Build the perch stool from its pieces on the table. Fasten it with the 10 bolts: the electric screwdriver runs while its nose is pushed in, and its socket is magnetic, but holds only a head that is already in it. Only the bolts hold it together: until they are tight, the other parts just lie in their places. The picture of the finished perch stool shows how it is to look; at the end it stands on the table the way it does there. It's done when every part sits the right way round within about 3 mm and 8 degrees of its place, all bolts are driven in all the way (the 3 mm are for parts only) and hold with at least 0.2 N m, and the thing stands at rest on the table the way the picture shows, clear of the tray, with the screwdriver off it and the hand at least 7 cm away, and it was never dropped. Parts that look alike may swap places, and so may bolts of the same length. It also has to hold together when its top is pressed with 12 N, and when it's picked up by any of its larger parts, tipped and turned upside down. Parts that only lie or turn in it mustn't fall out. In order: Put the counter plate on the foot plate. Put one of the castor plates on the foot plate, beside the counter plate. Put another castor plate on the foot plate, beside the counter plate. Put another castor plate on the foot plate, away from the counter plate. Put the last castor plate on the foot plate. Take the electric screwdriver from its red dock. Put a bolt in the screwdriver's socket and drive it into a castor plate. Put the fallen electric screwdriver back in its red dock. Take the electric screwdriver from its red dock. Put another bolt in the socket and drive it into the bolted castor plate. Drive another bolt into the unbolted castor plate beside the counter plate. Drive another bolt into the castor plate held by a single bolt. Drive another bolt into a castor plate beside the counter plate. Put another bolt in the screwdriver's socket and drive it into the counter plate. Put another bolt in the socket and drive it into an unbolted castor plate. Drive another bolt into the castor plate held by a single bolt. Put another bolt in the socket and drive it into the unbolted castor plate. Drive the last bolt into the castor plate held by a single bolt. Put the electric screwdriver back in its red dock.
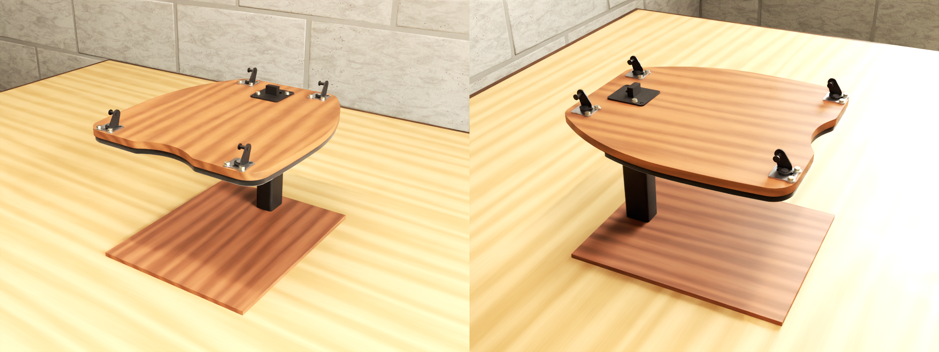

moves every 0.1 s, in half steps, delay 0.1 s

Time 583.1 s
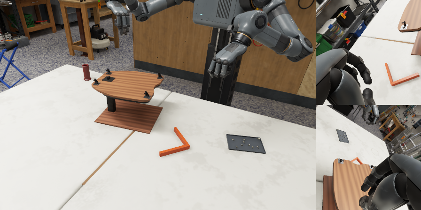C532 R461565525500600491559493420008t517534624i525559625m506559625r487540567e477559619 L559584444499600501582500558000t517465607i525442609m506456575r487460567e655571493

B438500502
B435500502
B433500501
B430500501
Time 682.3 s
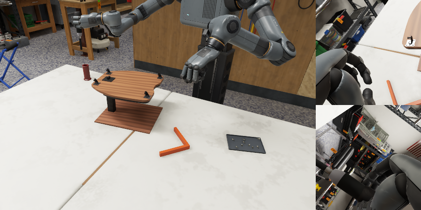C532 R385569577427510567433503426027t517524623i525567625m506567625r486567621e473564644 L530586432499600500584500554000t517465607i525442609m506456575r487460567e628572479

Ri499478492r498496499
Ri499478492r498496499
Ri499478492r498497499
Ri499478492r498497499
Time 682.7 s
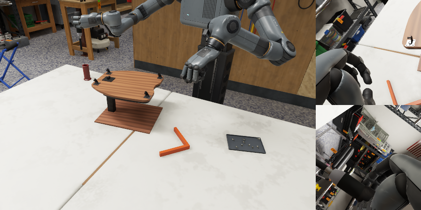C532 R385569577427510567433503426027t517524623i525567625m506567625r486567621e473564644 L530586432499600500584500554000t517465607i525442609m506456575r487460567e628572479

Ri499478492r498497499
Ri499478492r498497499
Ri499478492r498497499
Ri499478492r498497499
Ri499478492r498497500
Ri499478492r498497500
Ri499478492r498497499
Ri499478492r498496499
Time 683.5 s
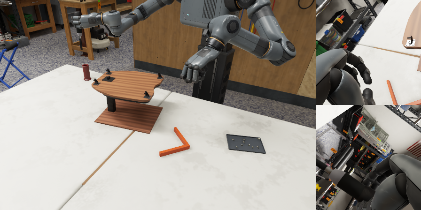C532 R385569577427510567433503426027t517524623i525567625m506567625r486567621e473564644 L530586432499600500584500554000t517465607i525442609m506456575r487460567e628572479

Ri499478492r498496499
Ri499478492r498497499
Ri499478492r498497499
R500508500i499478492r498497499
R498524500500500498500i499478492r498497499
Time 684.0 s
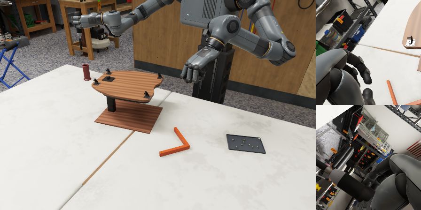C532 R385569577427510567433503426027t517524623i525567625m506567625r486567621e473564644 L530586432499600500584500554000t517465607i525442609m506456575r487460567e628572479

R498538498501500494500i499478492r498497499
R498544498501500494500i499478492r498497499
R500546498499500496500i499478492r498497500
R502550498499500496500i499478492r498497500
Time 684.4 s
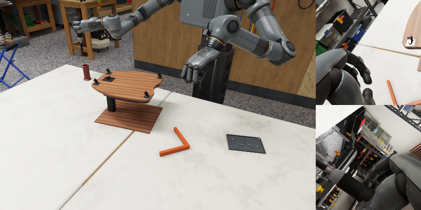C532 R384578577427513567433505426027t517524623i525567625m506567625r486567621e474567642 L530586432499600500584500554000t517465607i525442609m506456575r487460567e628572479

R502544500501500494500i499478492r498497500
R502534500i499478492r498496499
R502520500500500496500i499478492r498496499
R502506500i499478492r498496499
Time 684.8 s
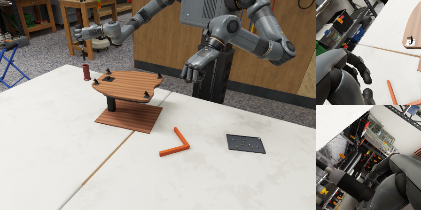C532 R385587577428515567433507426027t517524623i525567625m506567625r486567621e475569641 L530586432499600500584500554000t517465607i525442609m506456575r487460567e628572479

Ri499478492r498496499
Ri499478492r498496499
Ri499478492r498496499
Ri499478492r498496499
Ri499478492r498496499
Ri499478492r498496499
Ri499478492r498496499
Ri499478492r498496499
Ri499478492r498496499
Ri499478492r498496499
Ri499478492r498496499
Ri499478492r498496499
Ri499478492r498496499
Ri499478492r498496499
Ri499478492r498496499
Ri499478492r498496499
Ri499478492r498496499
Ri499478492r498496499
Ri499478492r498496499
Ri499478492r498496499
Ri499478492r498496499
Ri499478492r498496499
Ri499478492r498496499
Ri499478492r498496499
Ri499478492r498496499
Ri499478492r498496499
Ri499478492r498496499
Ri499478492r498496499
Ri499478492r498496499
Ri499478492r498496499
Ri499478492r498496499
Rt504537486i499478492r498496499
Ri499478492r498496499
Ri499478492r498496499
Ri499478492r498496499
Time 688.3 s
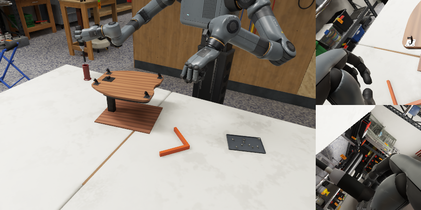C532 R385588577428516567433508426027t517524623i525567625m506567625r486567621e475569642 L530586432499600500584500554000t517465607i525442609m506456575r487460567e628572479

Ri499478492r498496499
Ri499478492r498496499
Ri499478492r498496499
Ri499478492r498496499
Rr498496499
Rr498496499
Rr498496499
Rr498496499
Rr498496499
Rr498496499
Rr498496499
Rr498496499
Rr498496499
Rr498496499
Rr498496499
Rr498496499
Rr498496499
Rr498496499
Rr498496499
Rr498496499
Rr498496499
Rr498496499
Rr498496499
Ri499479492r498496499
Rr498496499
Rr498496499
Rr498496499
Ri499479492r498496499
Ri499479492r498496499
Ri499479492r498496499
Ri499479492r498496499
Ri499479492r498496499
Ri499479492r498496499
Ri499479492r498496499
Ri499479492r498496499
Ri499479492r498496499
Ri499479492r498496499
R502504500500500502500i499479492r498496499
R502510500500500504500i499479492r498496499
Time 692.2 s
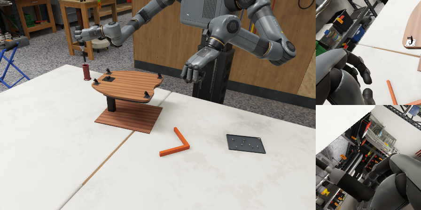C532 R385588577428515567433508426027t517524623i525567624m506567625r486567621e475569641 L530586432499600500584500554000t517465607i525442609m506456575r487460567e628572479

R502512502i499479492r498496499
R500510502502500502500i499479492r498496499
R500510500501500504500i499479492r498496499
R500510500i499479492r498496499
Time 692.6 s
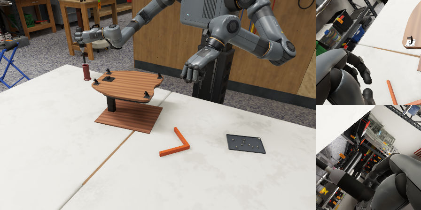C532 R385591577427513567433506426027t517524623i525567624m506567625r486567621e476570641 L530586432499600500584500554000t517465607i525442609m506456575r487460567e628572479

Ri499479492r498496499
Ri499479492r498496499
R502498500i499479492r498496499
Ri499479492r498496499
Ri499479492r498496499
R502500500i499479492r498496499
R502504498i499479492r498496499
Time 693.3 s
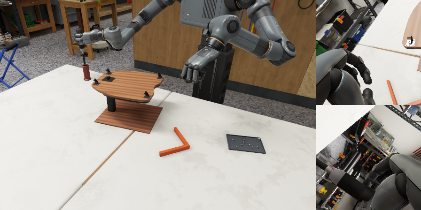C532 R385592577427513567433506426027t517524623i525567624m506567625r486567621e476570641 L530586432499600500584500554000t517465607i525442609m506456575r487460567e628572479

R500506498i499479492r498496499
R500508500i499479492r498496499
R502510500i499479492r498496499
R502510500i499479492r498496499
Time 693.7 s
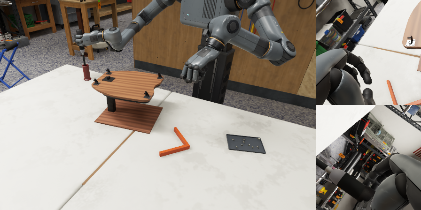C532 R385594577427513568433506426027t517524623i525567624m506567625r486567621e476571640 L530586432499600500584500554000t517465607i525442609m506456575r487460567e628572479

R500508500i499479492r498496499
R500508500i499479492r498496499
R502508500i499479492r498496499
R502508498i499479492r498496499
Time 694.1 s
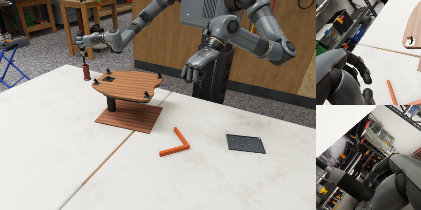C532 R385596577427513567433506426027t517524623i525567624m506567625r486567621e477572640 L530586432499600500584500554000t517465607i525442609m506456575r487460567e628572479

R500510498i499479492r498496499
R500510500i499479492r498496499
R502510500i499479492r498496499
R502510500i499479492r498496499
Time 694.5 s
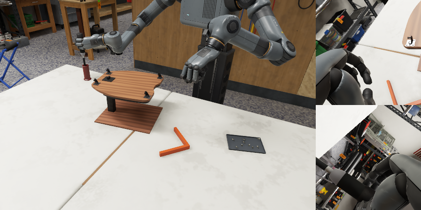C532 R385599577427513567433506426027t517524623i525567624m506567625r486567621e477573639 L530586432499600500584500554000t517465607i525442609m506456575r487460567e628572479

R500508500i499479492r498496499
R500508502i499479492r498496499
R502510500r498496499
R502510500r498496499
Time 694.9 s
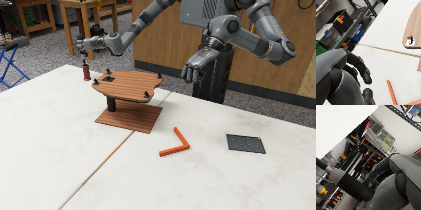C532 R384601577427513567433506426027t517524623i525567624m506567625r486567621e477573639 L530586432499600500584500554000t517465607i525442609m506456575r487460567e628572479

R502508500r498496499
R500510500r498496499
R500510500i499479493r498496499
R500508500i499479493r498496499e496496500
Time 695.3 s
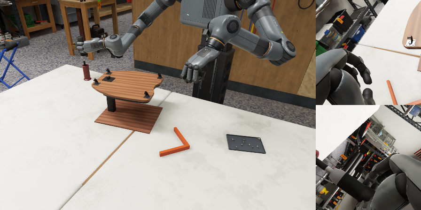C532 R384604577427513568433506426027t517524623i525567624m506567625r486567621e478574638 L530586432499600500584500554000t517465607i525442609m506456575r487460567e628572479

R502508500i499479493r498496499
R502508500i499479492r498496499
R502510500r498496499
R500508500r498496499
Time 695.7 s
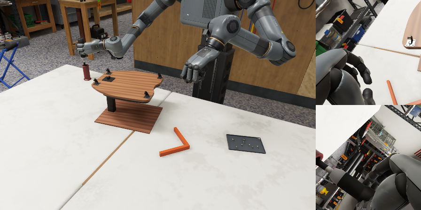C532 R385606577427513568433506426027t517524623i525567625m506567625r486567621e477574638 L530586432499600500584500554000t517465607i525442609m506456575r487460567e628572479

R500508500i499479492r498496499
R502510500r498496499
R502510500r498496499
R502508500r498496499
